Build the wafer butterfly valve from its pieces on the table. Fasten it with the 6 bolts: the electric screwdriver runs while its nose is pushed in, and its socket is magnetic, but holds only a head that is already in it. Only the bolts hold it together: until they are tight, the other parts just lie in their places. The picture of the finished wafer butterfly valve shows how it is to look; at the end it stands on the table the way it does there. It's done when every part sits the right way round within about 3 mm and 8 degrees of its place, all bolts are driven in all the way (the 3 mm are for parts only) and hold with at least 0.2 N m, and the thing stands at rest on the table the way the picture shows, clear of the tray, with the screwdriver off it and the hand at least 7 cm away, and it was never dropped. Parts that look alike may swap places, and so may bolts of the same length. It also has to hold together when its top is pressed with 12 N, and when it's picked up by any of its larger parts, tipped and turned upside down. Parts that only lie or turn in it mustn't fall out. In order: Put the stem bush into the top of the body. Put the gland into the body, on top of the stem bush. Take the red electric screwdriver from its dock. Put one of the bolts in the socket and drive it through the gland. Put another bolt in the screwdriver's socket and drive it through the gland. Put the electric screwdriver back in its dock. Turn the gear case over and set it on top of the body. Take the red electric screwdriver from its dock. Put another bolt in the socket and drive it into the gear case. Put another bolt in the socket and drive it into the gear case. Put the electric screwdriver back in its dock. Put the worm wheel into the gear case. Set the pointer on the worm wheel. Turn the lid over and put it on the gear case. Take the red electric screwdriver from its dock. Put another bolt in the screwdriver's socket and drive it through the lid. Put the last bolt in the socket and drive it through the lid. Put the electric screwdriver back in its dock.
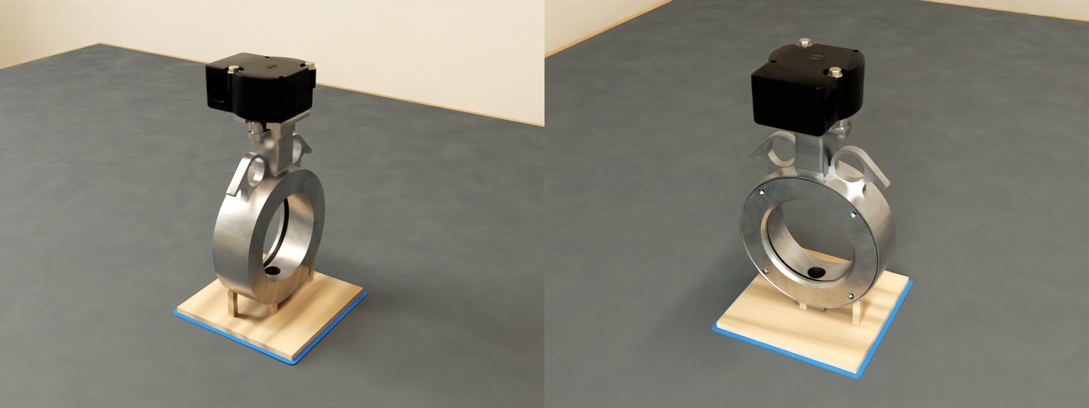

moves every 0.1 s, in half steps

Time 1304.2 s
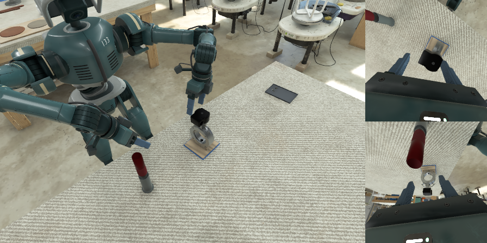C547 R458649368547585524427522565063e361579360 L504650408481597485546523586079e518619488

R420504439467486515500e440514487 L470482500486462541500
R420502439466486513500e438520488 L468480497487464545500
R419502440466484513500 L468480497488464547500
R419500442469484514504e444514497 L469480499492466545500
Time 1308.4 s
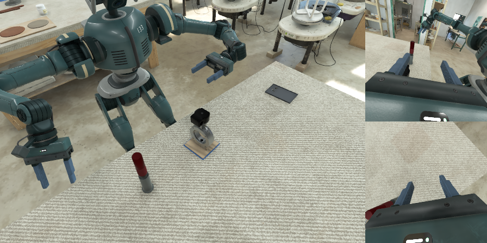C547 R406647331513586451402502478066e336606395 L512630435422510438438499578079e547636543

B500538500
B500539500
B500538499
B500537499
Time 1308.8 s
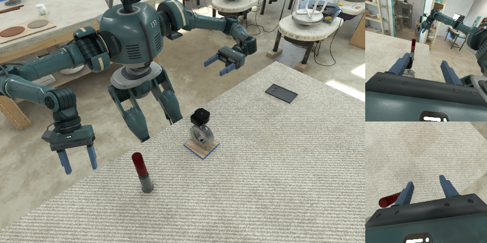C547 R419647342513586450402502478066e349606406 L525630446422510438438499578079e561636554

B500537500
B500536500
B500535499
B500533499
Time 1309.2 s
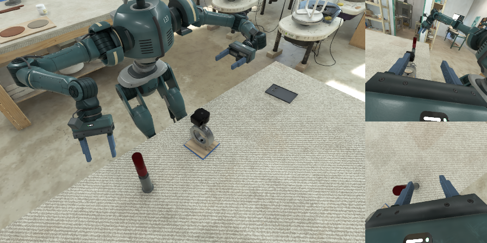C547 R431647352513586450402502478066e362606416 L538630455422510438438499578079e573636563

B500531500
B500529500
B500527500
B500525499
